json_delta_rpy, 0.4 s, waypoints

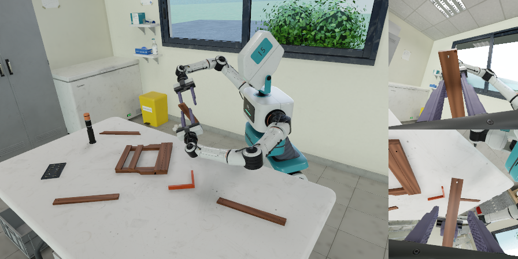R 483 -101 286, -9 79 -60, -93 15 33, 66. L 511 48 301, 0 -92 40, -93 15 34, 36. Base. Camera 618 1447 875, -9 -90 -44, -99 12 -4

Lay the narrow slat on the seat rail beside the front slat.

{"right": {"position": {"x": -9.5, "y": 66.8, "z": -47.7}, "rotation": {"roll": 0.5, "pitch": 0.6, "yaw": 0.6}, "grip": 0.46}, "left": {"position": {"x": 0.0, "y": 0.1, "z": 0.1}, "rotation": {"roll": -0.1, "pitch": 0.0, "yaw": 0.0}, "grip": 0.15}}
